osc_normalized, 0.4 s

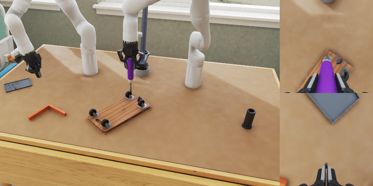R 323 -530 113, -7 17 -98, -100 0 7, 2. L 278 -2 209, 0 -2 -100, 0 100 -2, 36. Camera 1430 303 868, -80 -18 -57, -22 98 0

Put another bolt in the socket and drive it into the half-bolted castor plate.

[0.074, 0.307, 0.068, 0.153, -0.087, 0.561, 1.00, 0.000, 0.000, 0.000, 0.000, 0.000, 0.000, 0.37]
